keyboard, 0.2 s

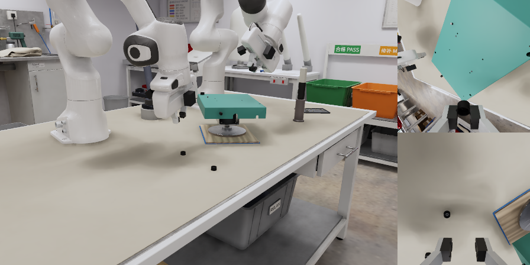R -55 231 976, 9 98 19, 44 -21 87, 28. L 199 98 1221, -45 80 -39, 60 60 53, 14. Camera 345, 0 28 96, 100 -2 0

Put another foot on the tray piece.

R> d4 f14 s8 k3 j1 L> a1 f6 w7 i2 e1 l3 x14
